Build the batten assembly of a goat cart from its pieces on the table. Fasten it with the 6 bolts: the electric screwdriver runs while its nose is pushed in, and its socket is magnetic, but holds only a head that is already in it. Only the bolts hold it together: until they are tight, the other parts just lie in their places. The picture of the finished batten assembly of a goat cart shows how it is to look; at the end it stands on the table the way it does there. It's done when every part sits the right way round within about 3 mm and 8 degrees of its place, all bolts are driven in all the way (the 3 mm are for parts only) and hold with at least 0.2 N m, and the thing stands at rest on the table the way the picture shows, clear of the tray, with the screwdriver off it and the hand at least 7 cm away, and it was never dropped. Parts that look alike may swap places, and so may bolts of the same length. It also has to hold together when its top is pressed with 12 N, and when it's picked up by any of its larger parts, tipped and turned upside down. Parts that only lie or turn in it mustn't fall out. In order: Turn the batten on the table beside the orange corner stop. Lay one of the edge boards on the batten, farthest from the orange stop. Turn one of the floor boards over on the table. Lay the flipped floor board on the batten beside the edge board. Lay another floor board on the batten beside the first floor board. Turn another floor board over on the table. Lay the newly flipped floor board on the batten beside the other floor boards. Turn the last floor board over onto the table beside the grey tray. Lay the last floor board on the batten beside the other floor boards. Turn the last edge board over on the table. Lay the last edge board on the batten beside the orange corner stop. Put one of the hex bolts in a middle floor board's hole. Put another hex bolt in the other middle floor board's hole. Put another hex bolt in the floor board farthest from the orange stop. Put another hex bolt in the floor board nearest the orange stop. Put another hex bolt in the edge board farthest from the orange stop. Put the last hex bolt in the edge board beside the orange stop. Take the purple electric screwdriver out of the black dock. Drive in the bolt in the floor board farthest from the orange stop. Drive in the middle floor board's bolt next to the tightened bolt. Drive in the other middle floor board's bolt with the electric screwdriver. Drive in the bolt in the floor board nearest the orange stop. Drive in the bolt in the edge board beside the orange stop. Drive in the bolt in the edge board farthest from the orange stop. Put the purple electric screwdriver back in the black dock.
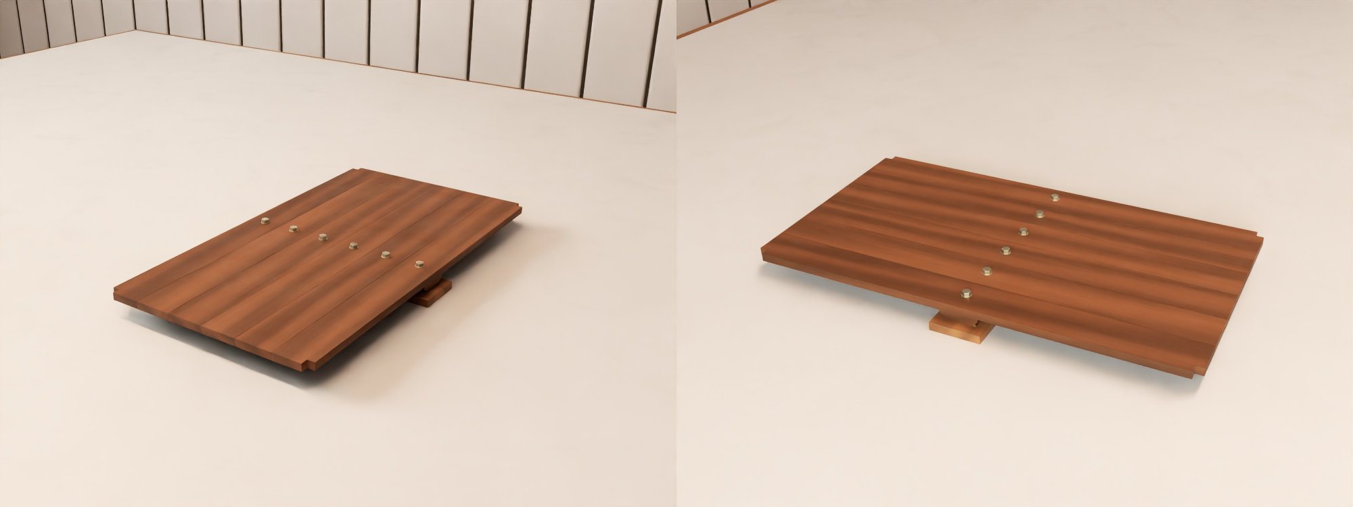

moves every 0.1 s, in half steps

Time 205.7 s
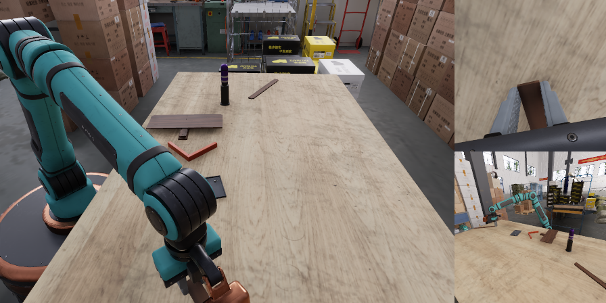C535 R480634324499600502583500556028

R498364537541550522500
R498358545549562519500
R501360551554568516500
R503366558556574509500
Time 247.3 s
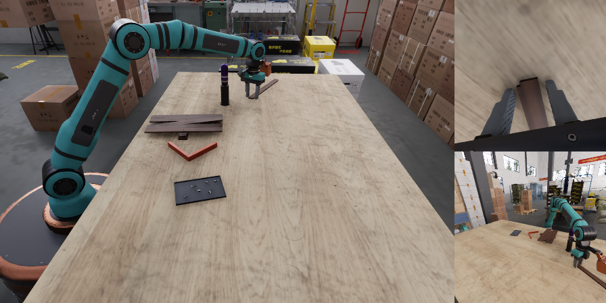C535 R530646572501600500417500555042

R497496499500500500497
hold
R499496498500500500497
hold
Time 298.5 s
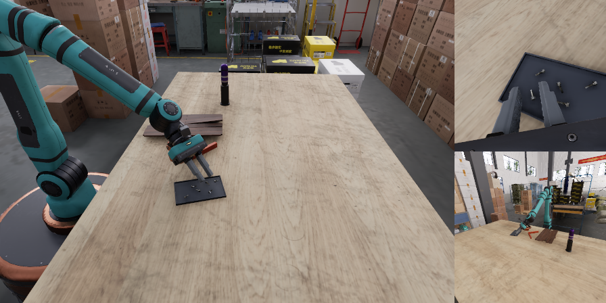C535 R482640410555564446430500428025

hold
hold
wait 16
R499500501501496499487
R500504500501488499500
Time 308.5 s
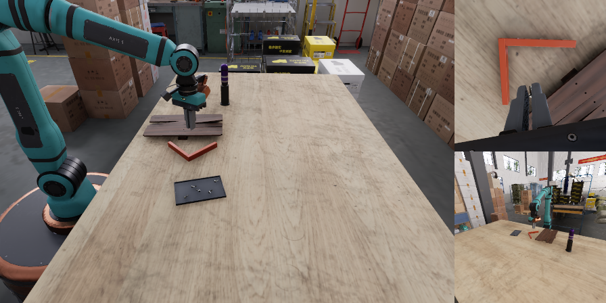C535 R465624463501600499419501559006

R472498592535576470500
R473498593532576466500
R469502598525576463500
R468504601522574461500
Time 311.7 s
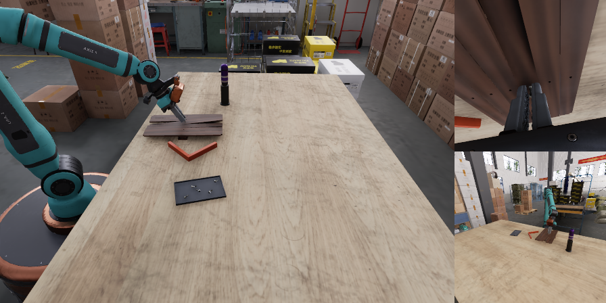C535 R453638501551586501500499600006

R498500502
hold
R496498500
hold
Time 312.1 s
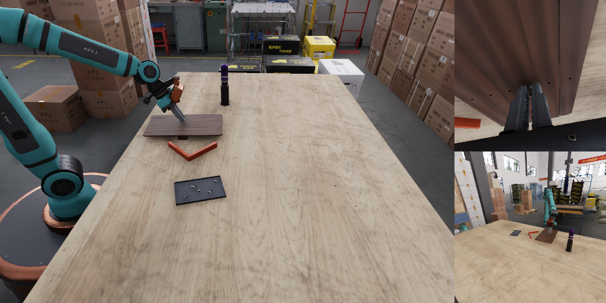C535 R453638501551586501500499600006

R500498496
R502498498
R504498500
R500498502
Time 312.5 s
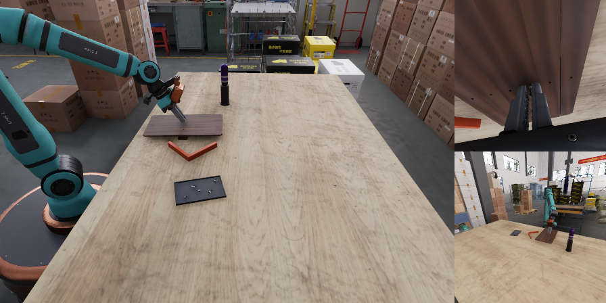C535 R453638501551586501500499600006

R496498502
hold
R494498498
R496498496
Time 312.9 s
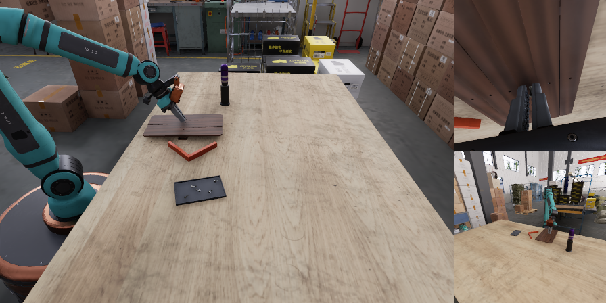C535 R453638501551586501500499600006

R500498494
R502498498
R500500500
R498500502
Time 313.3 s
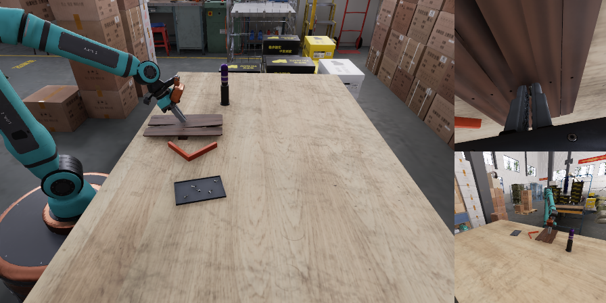C535 R453638501551586501500499600006

R496502502
hold
hold
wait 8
R498504500
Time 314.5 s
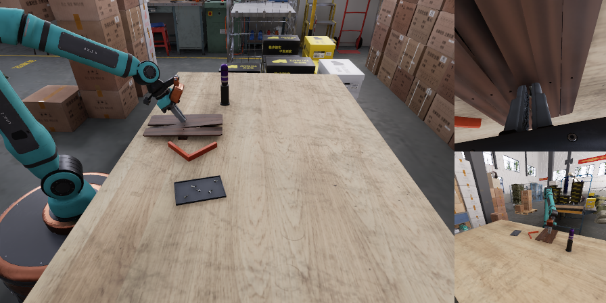C535 R453639501551586500500500600006

hold
hold
hold
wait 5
R498498500500500500515
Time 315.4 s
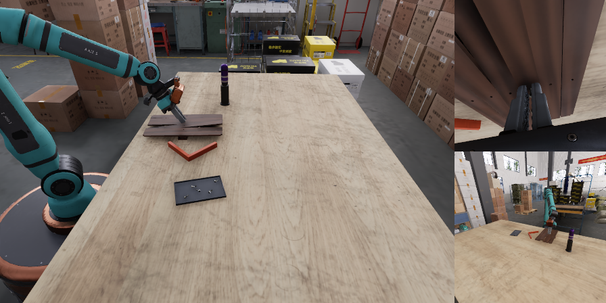C535 R453639501551586501500499600006

R498498500500500500504
hold
hold
hold
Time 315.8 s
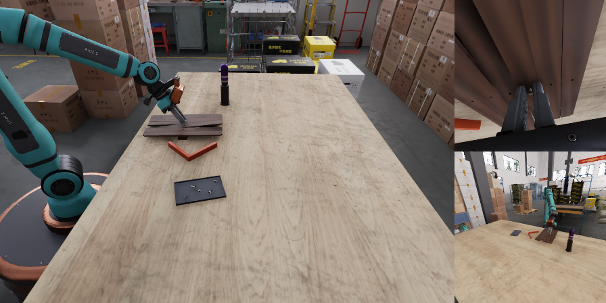C535 R453639501551586501500499600010

hold
hold
hold
hold
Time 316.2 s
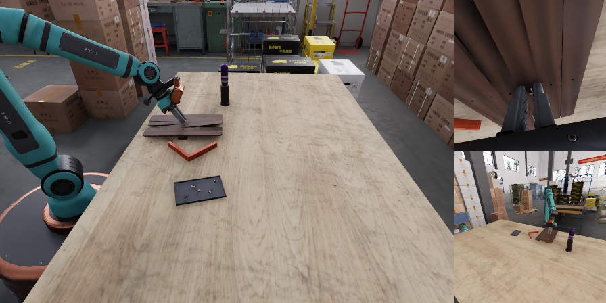C535 R453639501551586501500499600010

hold
hold
hold
hold
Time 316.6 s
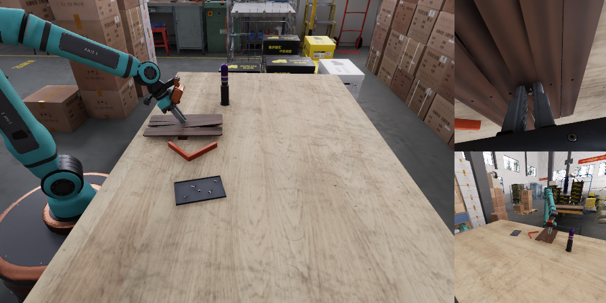C535 R453639501551586501500499600010

hold
hold
hold
hold
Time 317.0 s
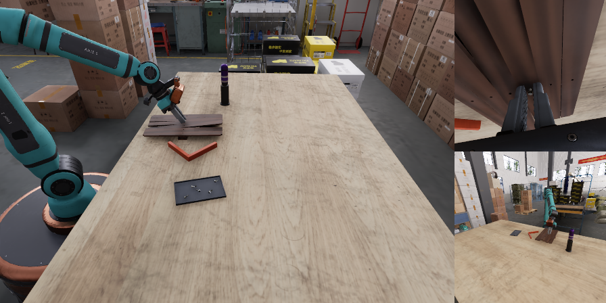C535 R453639501551586501500499600010

hold
hold
hold
hold
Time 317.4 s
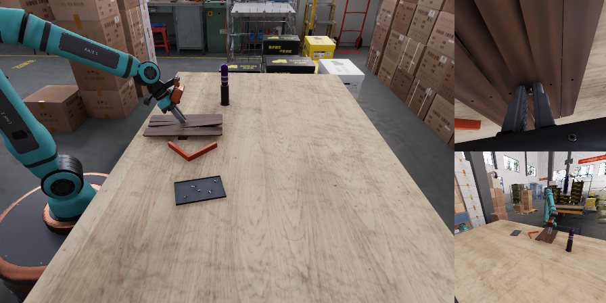C535 R453639501551586501500499600010

hold
hold
hold
hold
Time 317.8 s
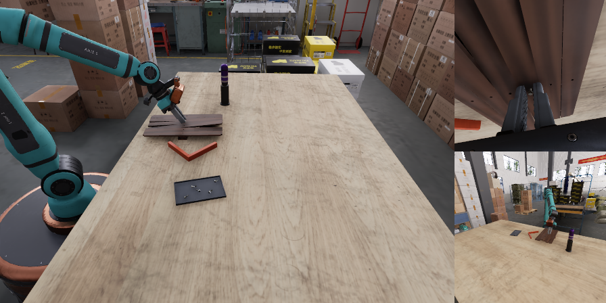C535 R453639501551586501500499600010

hold
hold
hold
hold
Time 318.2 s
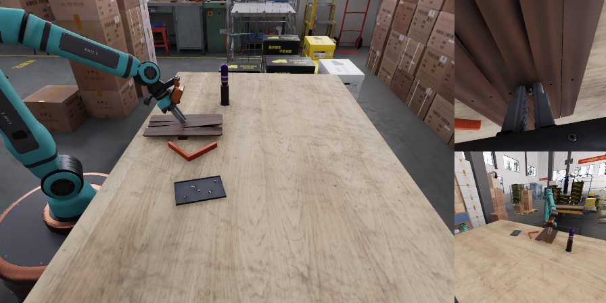C535 R453639501551586501500499600010

hold
hold
hold
hold
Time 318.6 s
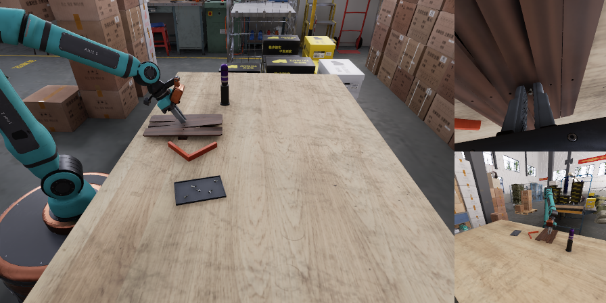C535 R453639501551586501500499600010

hold
hold
hold
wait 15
R498492500
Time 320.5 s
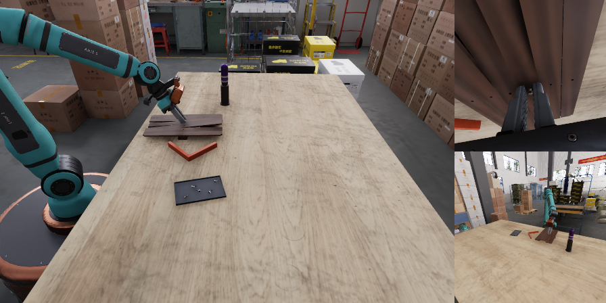C535 R453639501551586501500499600010

R498482500
R500462494500504502500
R502442478500512508500
R510432450502526516515
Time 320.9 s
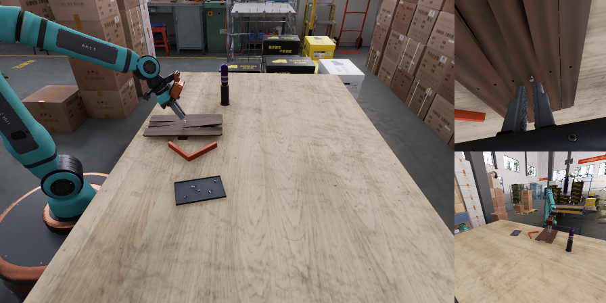C535 R453634500549587499502500600010

R520438418505540526500
R531456392506554536500
R539474378509562541500
R539486373513568544500
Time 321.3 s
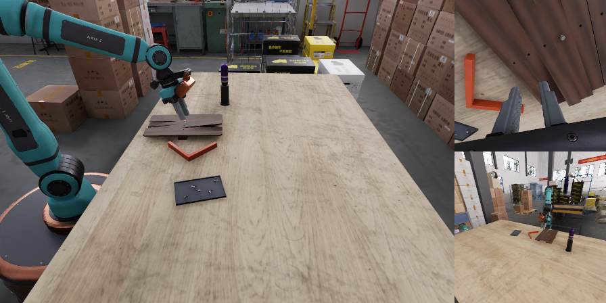C535 R459625481527596491535498594025

R538490375520572544500
R535494378525574542500
R535496383530576540500
R533500386534576537500
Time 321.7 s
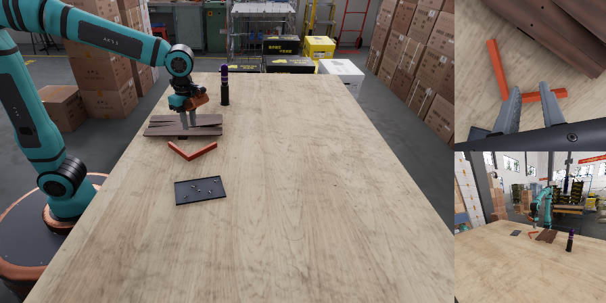C535 R465624460500600502572498569025

R534500390538576533500
R532500391540574527500
R530496390543574522500
R531494388546574515500
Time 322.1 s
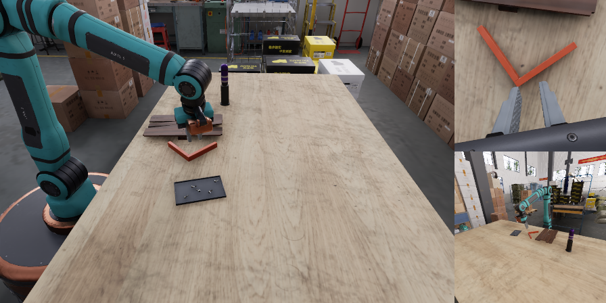C535 R471624441492595530595499530025

R532496388548574509500
R534500387549574504500
R537506386548572500500
R538514383546568495500
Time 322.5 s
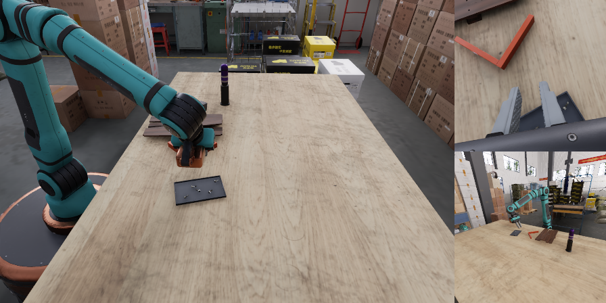C535 R478625420509581557599499485025

R539524382541564490500
R534538395534556489500
R526554421526546488500
R519562451518532491500
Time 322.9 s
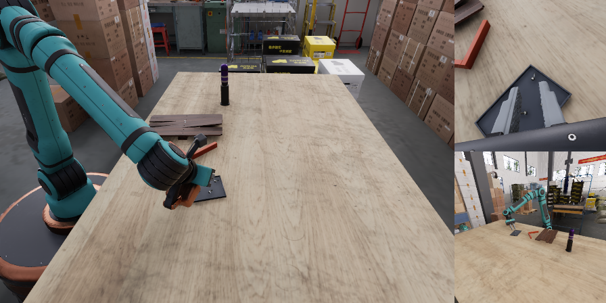C535 R483631404532568566590500456025

R510554480510518493500
R504538495504508498500
R501518502
hold
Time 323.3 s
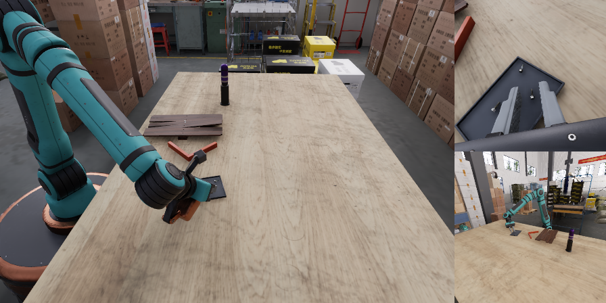C535 R485639401539564566586500449025

hold
hold
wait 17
R498498501500500500487
R499500503500502500500
